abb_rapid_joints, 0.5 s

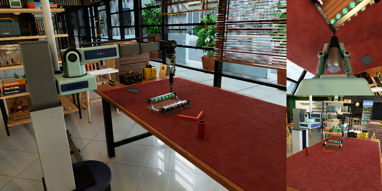R joints 12 92 126 126 0 -92 -74, 748 -147 214, 1 -1 -100, -88 47 -1, 29. Torso joints 685. Base. Camera -264 -1492 593, 46 83 -31, 87 -50 -4
MoveAbsJ [12.0,92.1,126.4,126.3,0.3,-91.9,-74.2], vmax, fine, tool0;
g_MoveTo 29.3;
Set_torso [685.1];
Set_base [0.0,0.0,0.0];

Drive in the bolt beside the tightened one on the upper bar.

MoveAbsJ [12.1,91.6,126.5,126.4,0.4,-91.5,-74.2], vmax, fine, tool0;
g_MoveTo 0.4;
Set_base [0.0,0.2,0.0];
